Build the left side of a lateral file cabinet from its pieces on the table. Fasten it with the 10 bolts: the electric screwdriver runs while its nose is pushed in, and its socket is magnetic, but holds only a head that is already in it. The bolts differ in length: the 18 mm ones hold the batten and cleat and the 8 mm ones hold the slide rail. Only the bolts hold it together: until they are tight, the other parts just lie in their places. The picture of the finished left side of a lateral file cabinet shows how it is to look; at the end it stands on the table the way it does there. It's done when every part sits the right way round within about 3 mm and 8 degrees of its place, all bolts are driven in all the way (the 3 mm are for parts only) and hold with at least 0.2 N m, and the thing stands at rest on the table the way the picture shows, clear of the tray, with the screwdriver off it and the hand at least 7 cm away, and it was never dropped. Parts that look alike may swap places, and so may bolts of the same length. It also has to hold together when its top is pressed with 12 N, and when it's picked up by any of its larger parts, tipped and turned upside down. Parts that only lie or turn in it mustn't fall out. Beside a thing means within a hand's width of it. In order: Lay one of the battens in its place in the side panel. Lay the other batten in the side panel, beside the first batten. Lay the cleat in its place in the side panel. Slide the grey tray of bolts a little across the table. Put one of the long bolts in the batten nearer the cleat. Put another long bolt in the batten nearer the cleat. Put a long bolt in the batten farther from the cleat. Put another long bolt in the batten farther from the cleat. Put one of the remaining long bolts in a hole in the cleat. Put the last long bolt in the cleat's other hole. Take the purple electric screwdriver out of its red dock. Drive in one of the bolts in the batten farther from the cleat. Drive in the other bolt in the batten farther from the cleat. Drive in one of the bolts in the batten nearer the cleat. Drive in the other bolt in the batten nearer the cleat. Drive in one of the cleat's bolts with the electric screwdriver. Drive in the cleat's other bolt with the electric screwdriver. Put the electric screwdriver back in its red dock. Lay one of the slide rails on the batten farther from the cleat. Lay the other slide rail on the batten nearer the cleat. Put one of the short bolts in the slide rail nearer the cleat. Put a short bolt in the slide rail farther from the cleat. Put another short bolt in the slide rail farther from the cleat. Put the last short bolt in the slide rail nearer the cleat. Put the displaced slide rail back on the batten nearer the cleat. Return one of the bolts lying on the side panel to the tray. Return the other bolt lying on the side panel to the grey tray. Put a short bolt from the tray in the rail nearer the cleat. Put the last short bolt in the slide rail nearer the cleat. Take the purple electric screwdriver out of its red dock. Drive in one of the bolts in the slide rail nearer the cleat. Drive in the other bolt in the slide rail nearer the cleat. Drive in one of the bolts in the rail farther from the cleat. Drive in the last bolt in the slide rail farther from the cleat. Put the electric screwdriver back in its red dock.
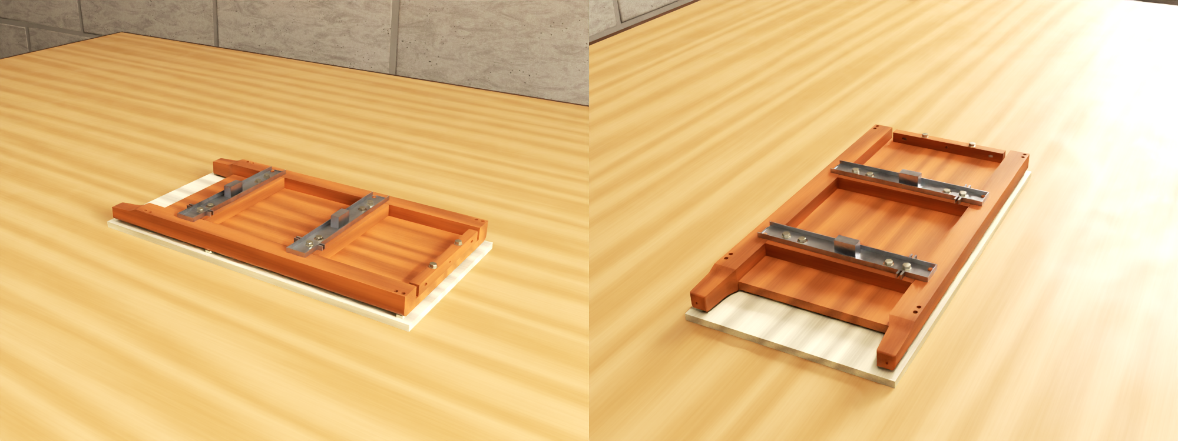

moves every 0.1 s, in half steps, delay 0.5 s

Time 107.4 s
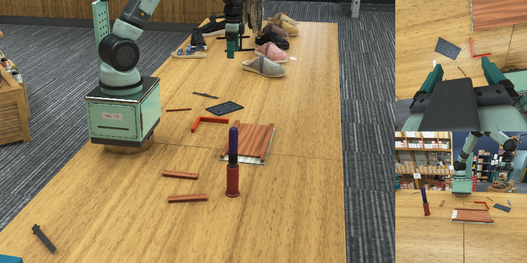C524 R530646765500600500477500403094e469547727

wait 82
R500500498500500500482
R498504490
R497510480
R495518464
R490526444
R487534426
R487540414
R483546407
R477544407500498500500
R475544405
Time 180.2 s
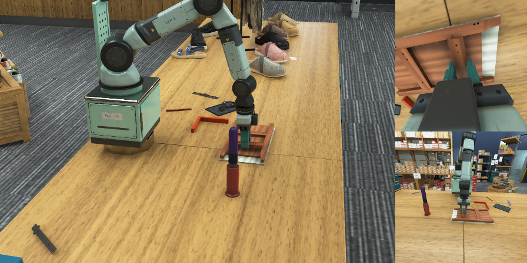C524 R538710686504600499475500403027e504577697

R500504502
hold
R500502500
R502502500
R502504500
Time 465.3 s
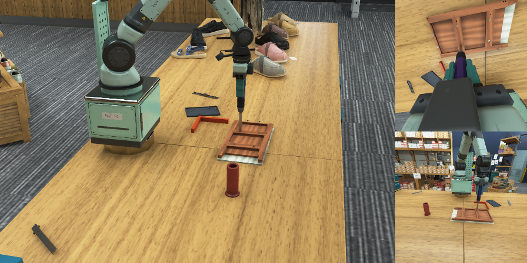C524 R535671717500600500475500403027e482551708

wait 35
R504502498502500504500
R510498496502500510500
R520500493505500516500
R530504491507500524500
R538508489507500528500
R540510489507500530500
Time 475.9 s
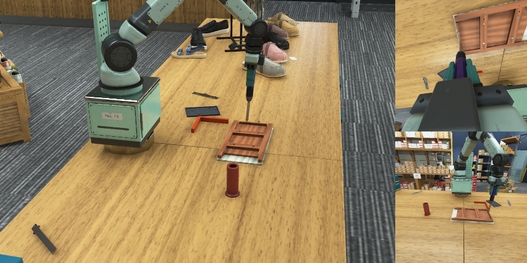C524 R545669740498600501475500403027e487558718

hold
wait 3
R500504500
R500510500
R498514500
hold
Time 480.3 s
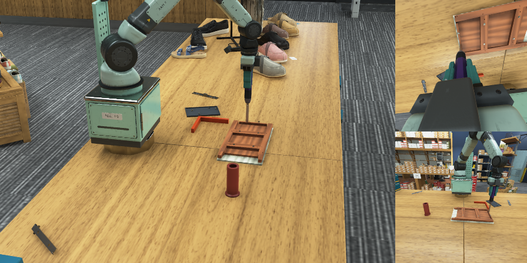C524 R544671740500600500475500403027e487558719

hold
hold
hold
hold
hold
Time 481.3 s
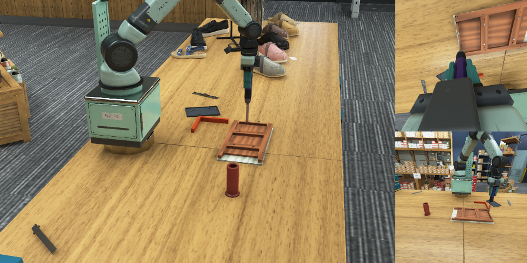C524 R544672740500600500476500403027e487558720

hold
hold
hold
hold
hold
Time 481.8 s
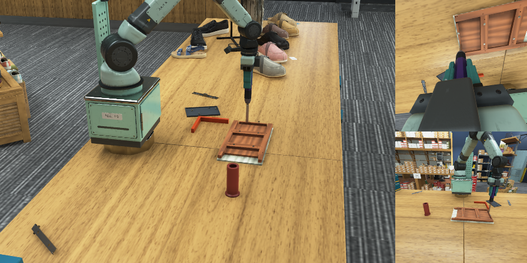C524 R544672741500600500475500403027e487558720

hold
hold
R500506498
R504502496502500504500
R514498494504500510500
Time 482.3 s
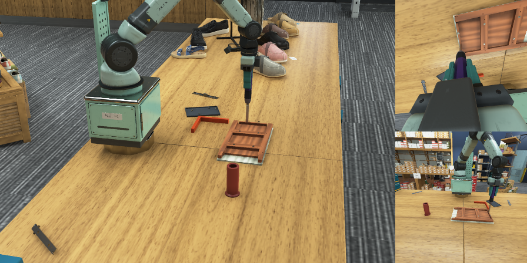C524 R544672741500600500475500403027e487558720

R524502491505500518500
R532506491505500524500
R538508489507500528500
R540510489507500530500
R538512489507500528500
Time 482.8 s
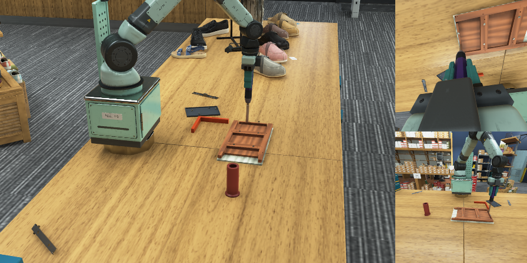C524 R545671740496600502475501403027e489560718

R534512491505500522500
R524508493504500514500
R514504496502500508500
R506500498
R502494500498500498500
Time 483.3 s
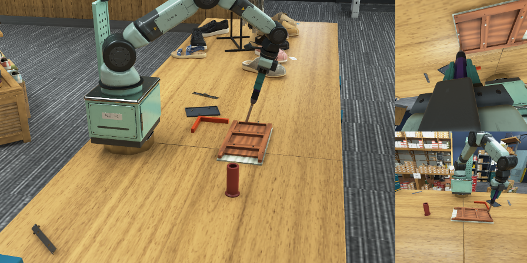C524 R555672737470595508475500403027e503578713

R498484502498500496500
R500476500498500494500
R518472495498500490500
R538476491498500488500
R550484488498500488500
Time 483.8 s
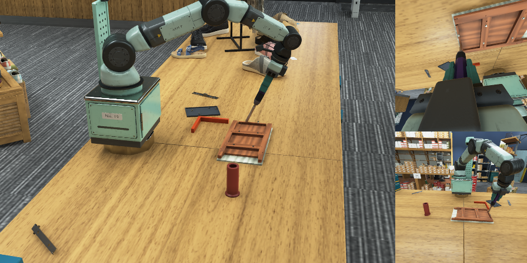C524 R558673736463592510475500403027e508587712

R548494488498500490500
R532500491
R516502495
R508504498500500498500
hold
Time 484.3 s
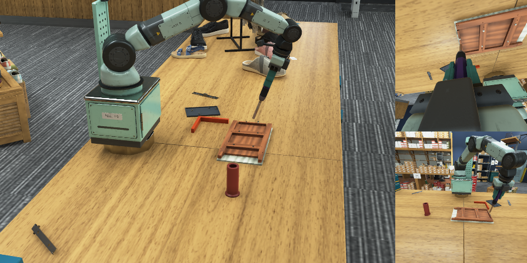C524 R565667735471595508475501403027e507585713

R500500500
hold
hold
hold
hold
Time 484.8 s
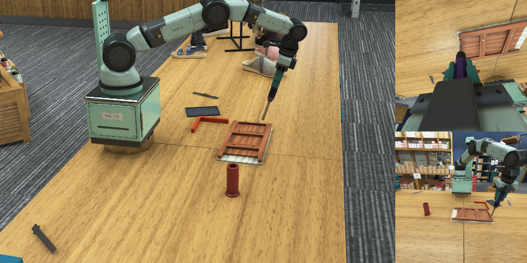C524 R570668734474596507475501403027e509589713

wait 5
R496500500
R492500500
R488498502
R488500502
R490500502
R490500500
R494502500
R500502500
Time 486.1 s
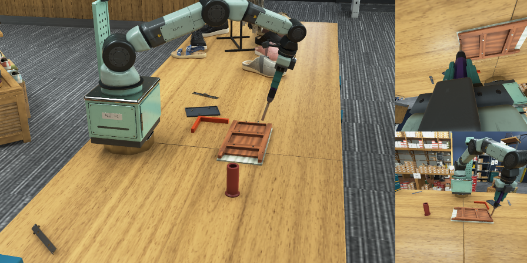C524 R568669734474596507475501403027e508587713

R500504500
R500504500
R500504500
hold
R500498500
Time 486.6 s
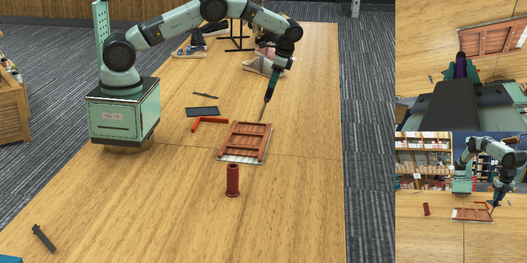C524 R566669734474596507475501403027e507585713

hold
hold
hold
hold
hold
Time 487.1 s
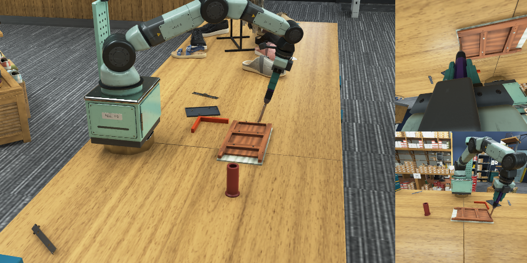C524 R566670734474596508475501403027e507586713

hold
R498498500
R496498500
R494498500
R494500502
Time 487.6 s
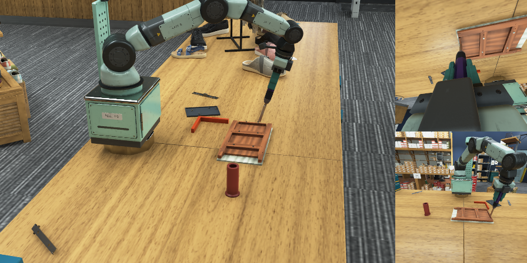C524 R566670734474596507475501403027e507586713

R496500502
R496500502
R490498502498500496500
R484498505496500492500
R476496507495500484500
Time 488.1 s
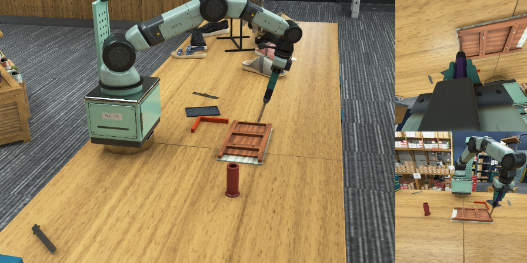C524 R565670734474596508475501403027e506584713

R468496509493500478500
R466496509493500478500
R470498507493500478500
R478500505495500484500
R486500504498500490500
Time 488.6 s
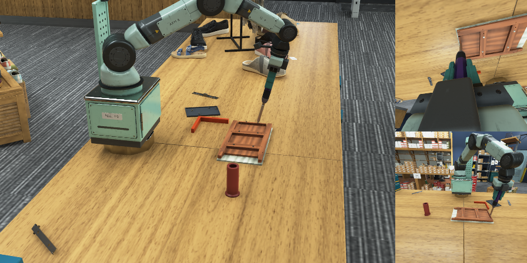C524 R562669735482598505475501403027e502576714

R494500502498500496500
hold
hold
hold
hold
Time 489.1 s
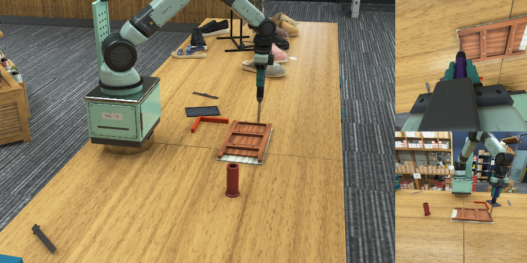C524 R555669737500600501475501403027e492563717

hold
hold
R500500500
R500506500
R500514500
